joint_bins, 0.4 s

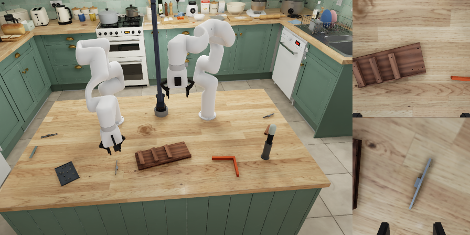R joints 41 0 -31 135 0 45 -15, 479 -256 125, -1 0 -100, 41 -91 0, 44. L joints 50 -17 -12 108 -3 88 -141, 378 103 381, 0 0 -100, 0 100 0, 89. Camera 1444 44 1028, -80 4 -60, 7 100 -3

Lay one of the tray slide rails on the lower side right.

125 148 128 127 144 112 173 127 128 128 128 128 128 128 128 255
